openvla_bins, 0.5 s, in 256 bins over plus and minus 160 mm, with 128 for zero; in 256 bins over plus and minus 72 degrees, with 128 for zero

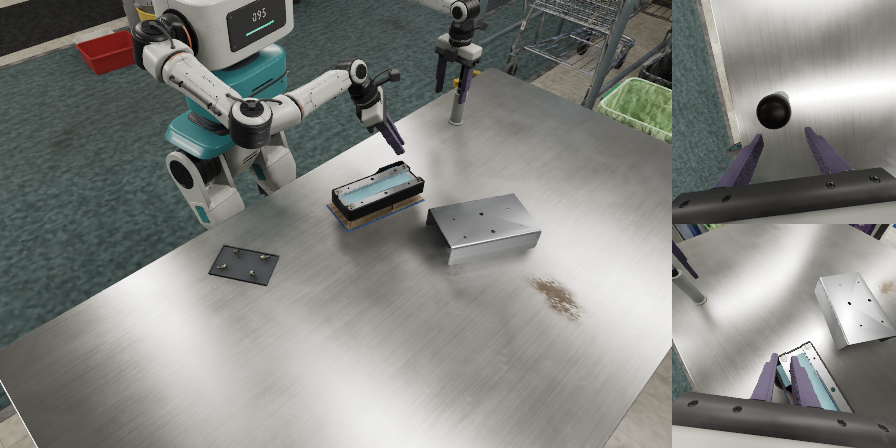R 169 -209 1419, 51 58 63, -5 75 -66, 22. L 351 -400 1628, -1 71 70, 69 51 -51, 76. Base. Camera 1745, 1 -71 -70

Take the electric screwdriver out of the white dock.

127 120 120 128 128 128 45 128 128 128 128 128 128 152 128 128 128
